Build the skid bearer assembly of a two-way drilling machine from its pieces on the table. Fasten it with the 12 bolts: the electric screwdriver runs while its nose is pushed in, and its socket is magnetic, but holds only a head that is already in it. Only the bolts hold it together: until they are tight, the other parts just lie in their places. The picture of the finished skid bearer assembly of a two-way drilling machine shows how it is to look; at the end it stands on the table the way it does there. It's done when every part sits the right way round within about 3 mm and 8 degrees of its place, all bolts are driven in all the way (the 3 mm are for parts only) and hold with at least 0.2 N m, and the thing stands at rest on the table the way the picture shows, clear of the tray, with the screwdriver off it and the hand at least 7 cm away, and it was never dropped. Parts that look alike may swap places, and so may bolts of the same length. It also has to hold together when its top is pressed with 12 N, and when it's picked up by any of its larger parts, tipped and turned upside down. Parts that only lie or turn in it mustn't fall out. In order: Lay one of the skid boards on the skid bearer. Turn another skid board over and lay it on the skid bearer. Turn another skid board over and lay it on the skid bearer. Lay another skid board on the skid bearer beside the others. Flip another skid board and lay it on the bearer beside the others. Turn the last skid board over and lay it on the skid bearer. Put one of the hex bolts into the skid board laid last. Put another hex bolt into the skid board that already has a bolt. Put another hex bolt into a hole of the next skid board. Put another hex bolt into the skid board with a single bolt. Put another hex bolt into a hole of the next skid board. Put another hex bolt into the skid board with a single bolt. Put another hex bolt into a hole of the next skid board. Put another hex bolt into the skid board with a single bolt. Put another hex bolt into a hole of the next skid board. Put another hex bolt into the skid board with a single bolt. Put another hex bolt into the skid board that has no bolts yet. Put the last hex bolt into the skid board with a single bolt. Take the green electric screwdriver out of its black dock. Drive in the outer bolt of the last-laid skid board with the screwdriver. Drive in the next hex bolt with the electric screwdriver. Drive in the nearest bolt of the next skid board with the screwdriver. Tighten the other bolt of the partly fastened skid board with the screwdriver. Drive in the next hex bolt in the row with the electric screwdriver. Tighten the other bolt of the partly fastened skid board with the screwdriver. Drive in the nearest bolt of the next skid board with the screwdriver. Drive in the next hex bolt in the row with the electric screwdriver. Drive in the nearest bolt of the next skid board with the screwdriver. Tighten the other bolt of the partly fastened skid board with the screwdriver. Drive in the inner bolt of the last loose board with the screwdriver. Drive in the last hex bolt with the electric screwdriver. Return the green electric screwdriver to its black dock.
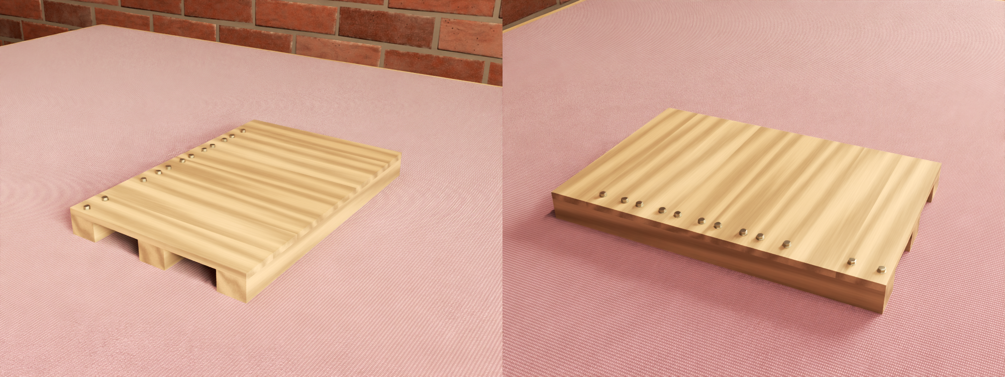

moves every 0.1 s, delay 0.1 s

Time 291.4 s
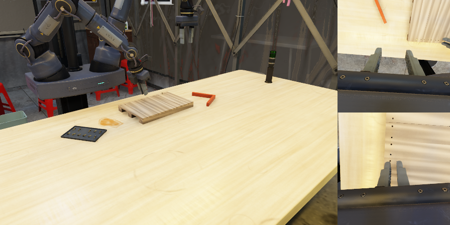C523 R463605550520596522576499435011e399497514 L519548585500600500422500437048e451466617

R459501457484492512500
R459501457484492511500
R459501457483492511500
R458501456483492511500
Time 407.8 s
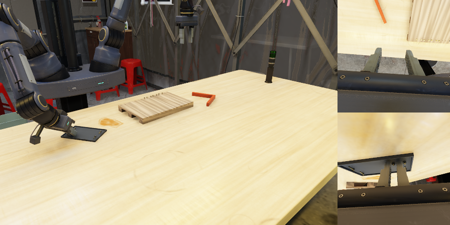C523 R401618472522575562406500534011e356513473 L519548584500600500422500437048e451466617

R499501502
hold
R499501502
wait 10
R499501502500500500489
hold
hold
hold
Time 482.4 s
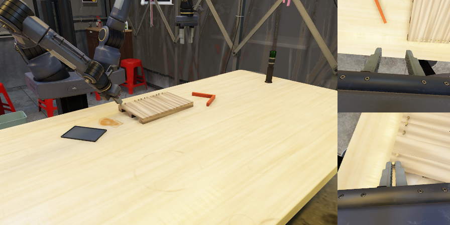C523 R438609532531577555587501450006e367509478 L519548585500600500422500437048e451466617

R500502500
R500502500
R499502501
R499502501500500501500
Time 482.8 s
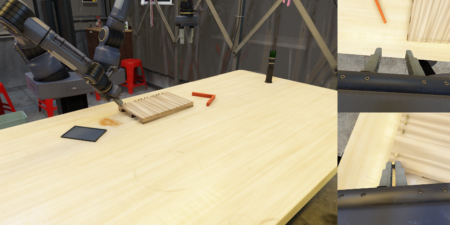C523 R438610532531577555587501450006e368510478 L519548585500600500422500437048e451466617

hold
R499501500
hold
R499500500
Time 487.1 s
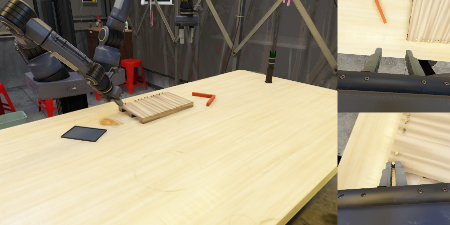C523 R438611533530578555587502450006e369510479 L519548585500600500422500437048e451466617

hold
hold
hold
hold
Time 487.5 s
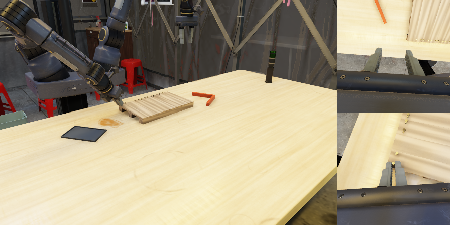C523 R438611533530578555587502450006e369510479 L519548585500600500422500437048e451466617

hold
hold
hold
R500500501
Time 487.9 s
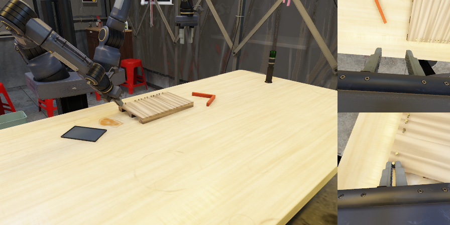C523 R438611533530578555587502450006e369510479 L519548584500600500422500437048e451466617

hold
hold
R500500501
hold
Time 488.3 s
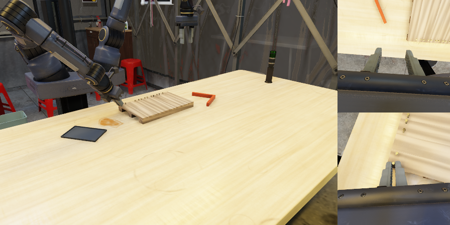C523 R438611533530578555587502450006e369510479 L519548584500600500422500437048e451466617

hold
hold
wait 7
R500499501
R500498501
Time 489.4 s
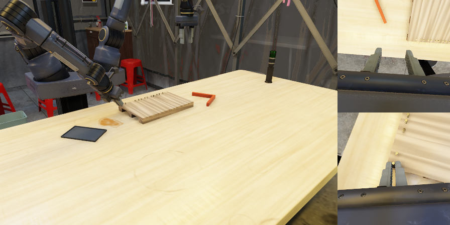C523 R438611533530578555587502450006e369510478 L519548584500600500422500437048e451466617

R500497501
R501498502
hold
R502500503
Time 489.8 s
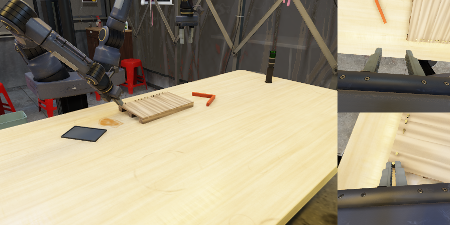C523 R438611533530578555587502450006e369510479 L519548584500600500422500437048e451466617

hold
R501500502
R500501501
hold
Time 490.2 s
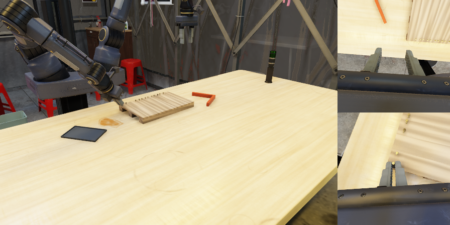C523 R439611533530578555587502450006e370510479 L519548584500600500422500437048e451466617

R500501502
hold
hold
hold
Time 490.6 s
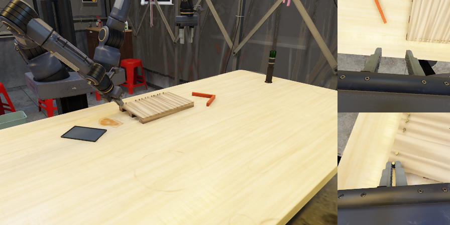C523 R439611533530578555586502450006e370510479 L519548584500600500422500437048e451466617

hold
hold
hold
hold
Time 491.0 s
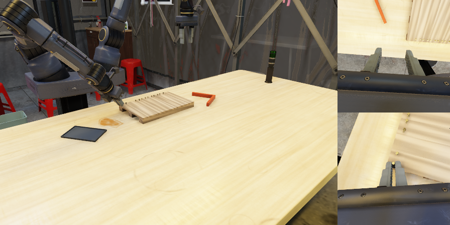C523 R439611533530578555586502450006e370510479 L519548584500600500422500437048e451466617

hold
hold
hold
hold
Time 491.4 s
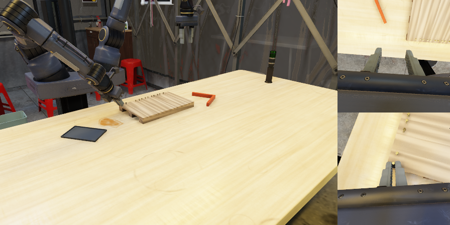C523 R439611533530578555586502450006e370510479 L519548584500600500422500437048e451466617

hold
R500500501501500499514
R500500501501500499506
hold
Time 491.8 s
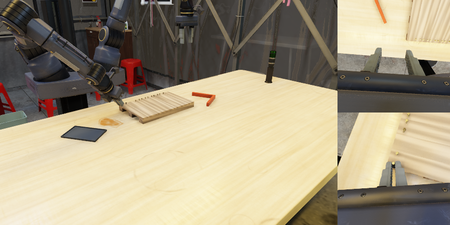C523 R439611533530578555587502450006e370511479 L519548585500600500422500437048e451466617

hold
hold
hold
R499499501
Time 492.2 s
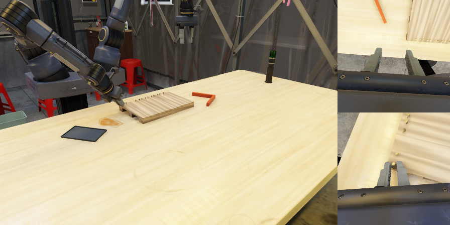C523 R439611534530577556587502450012e370511478 L519548585500600500422500437048e451466617

R499497501
R499492501
R498486500
R498483500
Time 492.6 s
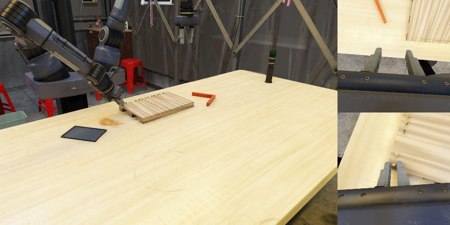C523 R439610534531577556586502450012e369510479 L519548585500600500422500437048e451466617

R499485500
R500490501
hold
hold
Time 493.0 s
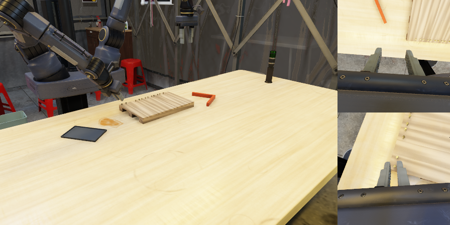C523 R439604534531577556586502450012e367506480 L519548585500600500422500437048e451466617

R499499500
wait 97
L500499501500499500522
R499497500 L504499503500498500500
R499494500 L510499505500495500500
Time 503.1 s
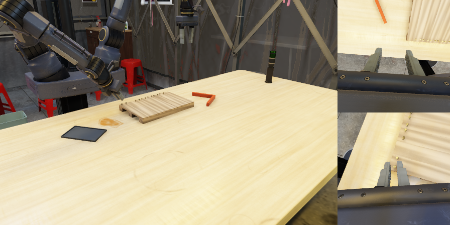C523 R439604534531577556586502450012e367506480 L519548585500600500423500437050e451466617

R499490500 L519499509500490500500
R498486499499501500500 L527499512500486500500
R495480495498504501500 L535499516500482500500
R492474491498507501500 L540499519500479499500
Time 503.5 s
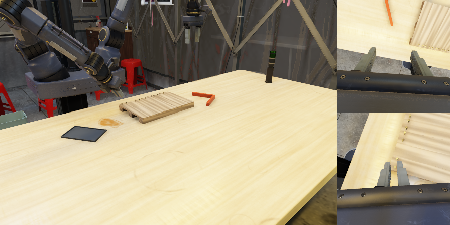C523 R439599533531578555586502449012e365503481 L529548588499600500433500426070e456468613

R486467485497512502500 L544501521500478499500
R481462481495516503500 L543504520500478500500
R478459477495518504500 L541511519500478500500
R477460476495518505500 L535518516500479499500
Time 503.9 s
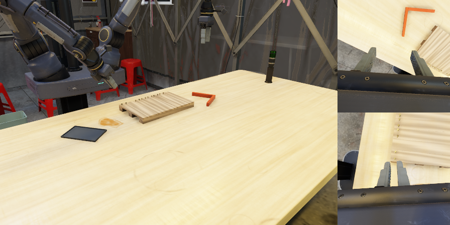C523 R433585527538582544575501434012e354488488 L547549596499600500460500408070e469476607

R475458473495520506500 L529523513500480499500
R474458474496520506500 L521522510500484499500
R474458473496520506500 L514517507500489499500
R473459473496520506500 L508511503500493499500
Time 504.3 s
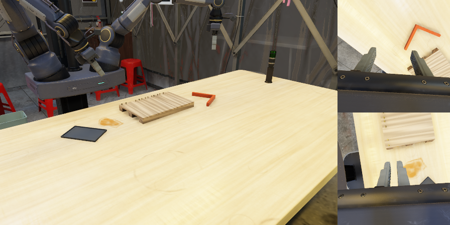C523 R422568516541587527553501415012e338472505 L559558601499600500485500401070e480488604

R473460474497519506500 L503505501
R470461473497520507500
R467468471498520507500
R465477468498520507500
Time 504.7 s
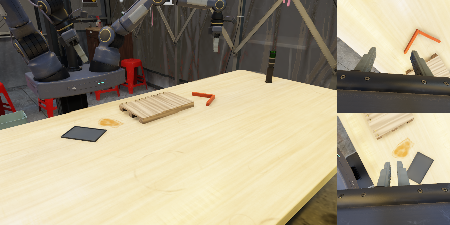C523 R411552505538592511526501403012e324465522 L560561602500600500489500401070e483491604

R463487463499520508500
R461494461499520508500
R459499462500519507500
R457500462500520507500
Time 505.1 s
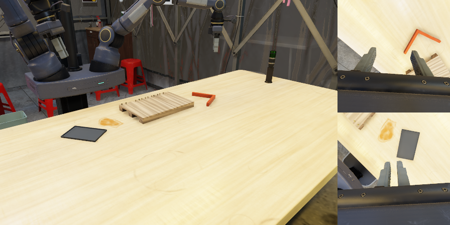C523 R395547490530595500497501400012e317464530 L560561602500600500489500401070e483490604

R458501463501519508500
R459501463501520508500
R458502462501520507500
R459501462502520507500
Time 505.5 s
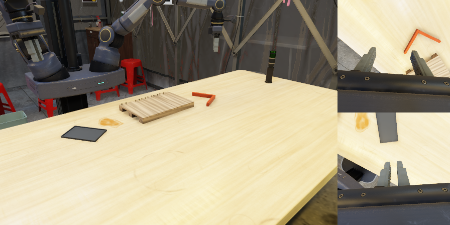C523 R378547474519598494468500405012e316464531 L560561602500600500489500401070e483490604

R459501463503520507500
R459501464503519507500
R458500464503519506500
R458499464503520506500
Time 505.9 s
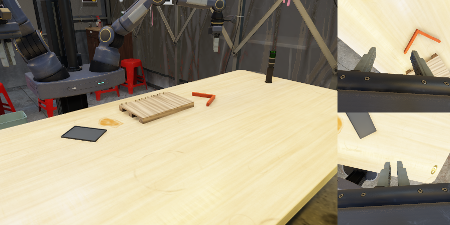C523 R361548459508600495443500418012e318465527 L560560602500600500489500401070e483490604

R462499469504518505500
R467499474503515504500
R478500482502510503500
R486500490501506502500
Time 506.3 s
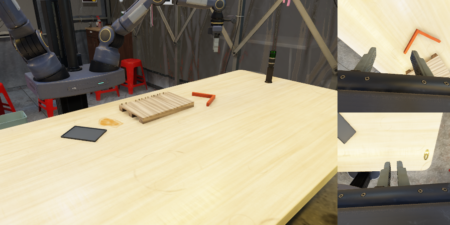C523 R346548446501600499425500434012e321467519 L560560602500600500489500401070e483490604

R493500496501503501500 L499499501
hold
hold
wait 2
B500501500
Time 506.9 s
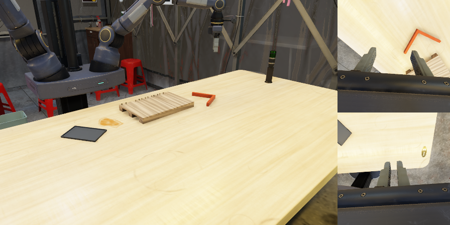C523 R344548444499600500422500437012e322468516 L560560602500600500489500401070e483490604

B501506500
R499499501 B503514500
B506524499
B508533499
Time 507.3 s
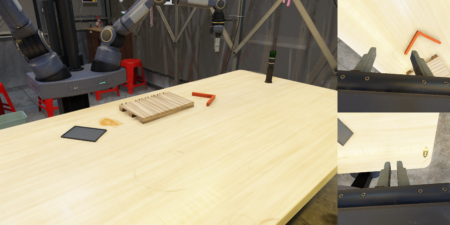C523 R347548446500600500422500437012e324468517 L563560603500600500489500401070e485490605

B510541499
B511549500
B512555500
B514561499
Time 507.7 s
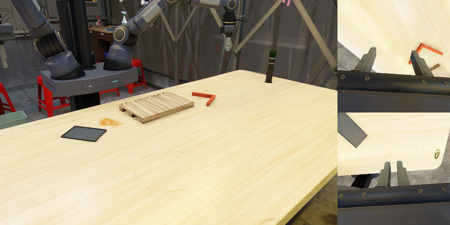C523 R364548454500600500422500437012e339468525 L580560611500600500489500401070e500490612

B515565499
B515567499
B516569499
B517572499
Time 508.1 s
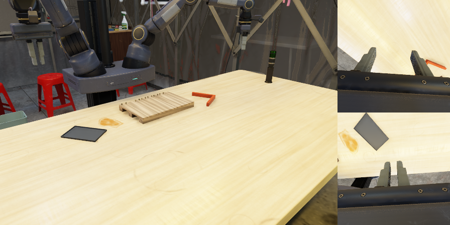C523 R388548466500600500422500437012e363468536 L606560622500600500489500401070e525490623

B516569499
B516569499
B515564499
B513559499
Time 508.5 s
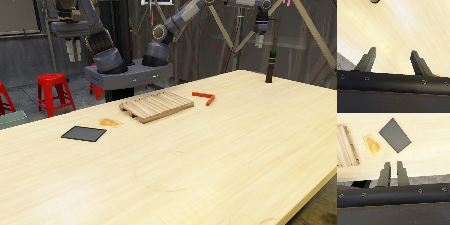C523 R416548479499600500422500438012e390468549 L633560634500600500488500401070e552490635

B512552499
B511548499
B509539499
B507530500
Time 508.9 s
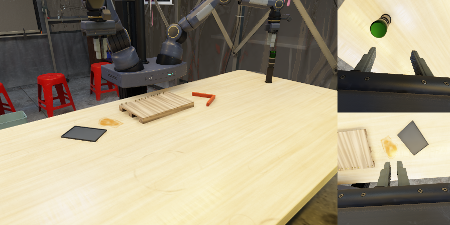C523 R435547488499600500422500438012e412468559 L653561643500600500488500401070e574490645

B505522500
B503512500
hold
hold
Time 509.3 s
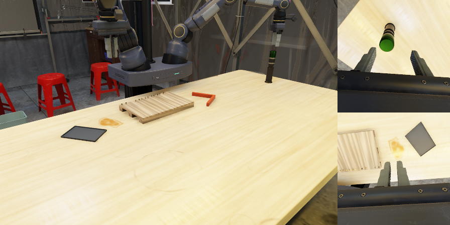C523 R442547492499600500422500438012e421468564 L661561647500600500488500401070e583490649

hold
hold
hold
hold
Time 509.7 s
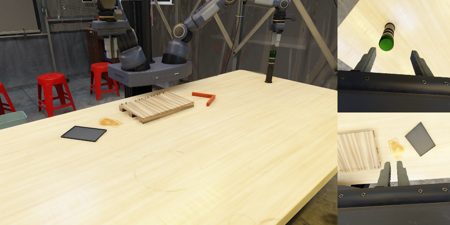C523 R442548491499600500422500438012e421468564 L660560646500600500488500401070e583490649

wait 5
L499499502
L500498504
L501498507500499500500
L501499508
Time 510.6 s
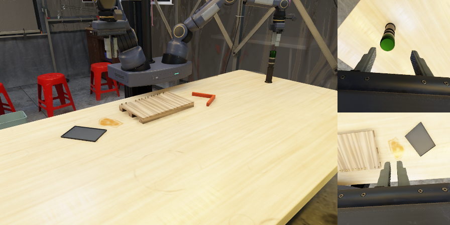C523 R442548491499600500422500438012e421468564 L660560647500600500488500401070e583490649

L500500508
L500499507
L500499505
hold
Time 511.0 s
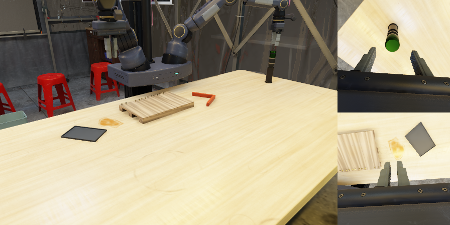C523 R442548491499600500422500438012e421468564 L661560650500600500489500401070e583491651

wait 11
L499500501
L499502501
L499506501
L499513501
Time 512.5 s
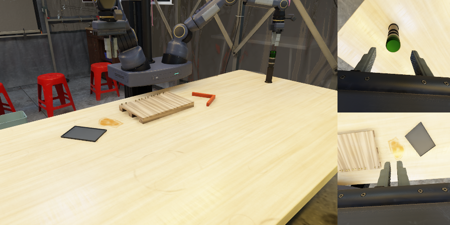C523 R442548491499600500422500438012e421468564 L661561650500600500489500401070e584491651

L498519501
L498526501
L499529501500499500500
L499534502
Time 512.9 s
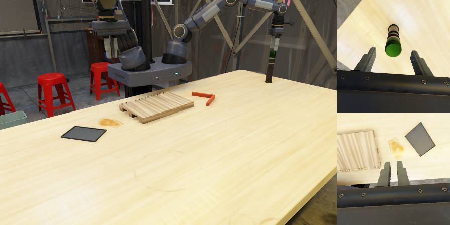C523 R442548491499600500422500438012e421468564 L661568651500600500489500401070e585492650

L499535502
L499532501
L499526501
L499519500
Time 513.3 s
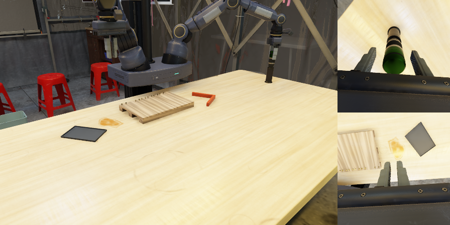C523 R442548491499600500422500438012e421468564 L661583651499600500490500401070e588497650

L499514500
L500509500
L500505500
L499503500
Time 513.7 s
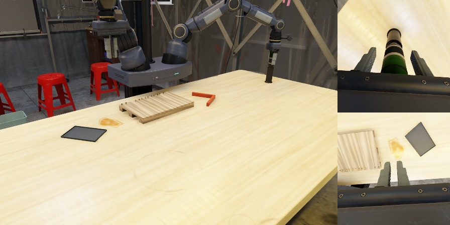C523 R442548491499600500422500438012e421468564 L661589651499600500490500401070e589500649

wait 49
L499499500500500500460
L499499500500500500460
L499499500500500500460
hold
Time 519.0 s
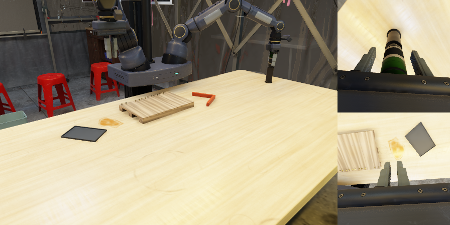C523 R442548491499600500422500438012e421468564 L661590651499600500490500401070e589500649

hold
L499500501500500500460
L499500501500500500460
L499500501500500500490
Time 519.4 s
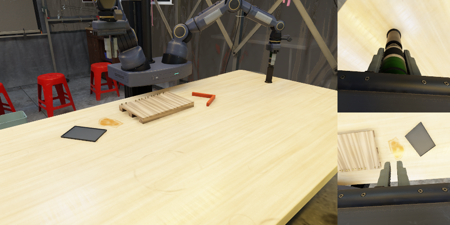C523 R442548491499600500422500438012e421468564 L661590651499600500490500401038e590500649

L499499501500500500490
L499497501500500500490
L499493501
L499486501
L499476500
L500468499
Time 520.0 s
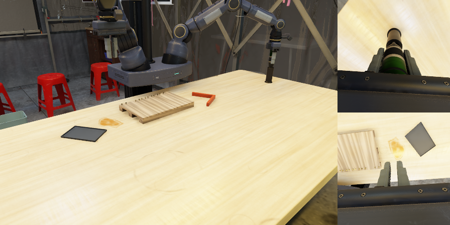C523 R442548491499600500422500438012e421468564 L661587651499600500490500401038e589499649

L500462499
L499459500
L498459501
L498462501
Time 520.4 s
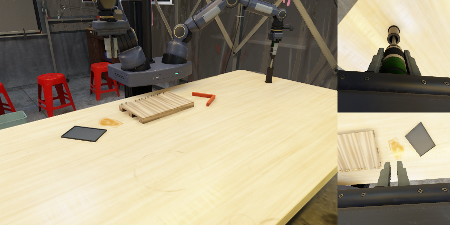C523 R442548491499600500422500438012e421468564 L661572651499600500490500401038e586494650

L499467501
L499476501
L499486501
L499493501
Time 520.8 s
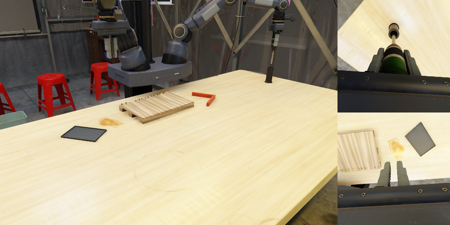C523 R442548491499600500422500438012e421468564 L661561651499600500490500401038e584491651

hold
hold
hold
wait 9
L497498499
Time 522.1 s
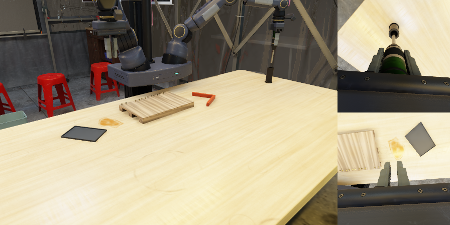C523 R442548491499600500422500438012e421468564 L661560651499600500490500401038e583491651

L493498497
L486498494500498500500
L475498491500496500500
L466498486500494500500
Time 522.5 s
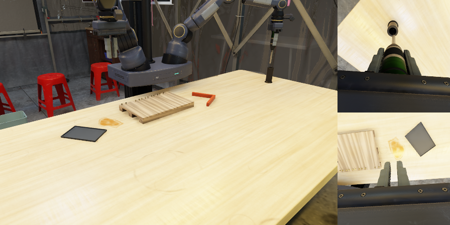C523 R442548491499600500422500438012e421468564 L657560649499600501492500400038e581488651

L458498482500493500500
L453498479500492500500
L451497480500492500500
L451496480500492500500
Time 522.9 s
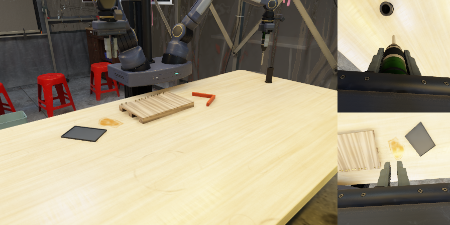C523 R442548491499600500422500438012e421468564 L640560642500600501502501400038e569476651

L450497480500492500500
L450498480500492501500
L449499480499491501500
L450498479499491500500
